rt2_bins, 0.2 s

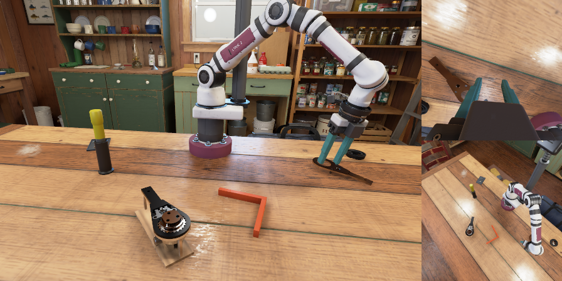R 213 372 90, -16 -14 -98, 27 -96 9, 40. Camera 861 99 395, -92 -10 -38, -12 99 1

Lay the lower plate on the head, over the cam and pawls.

0 111 158 118 131 135 177 128
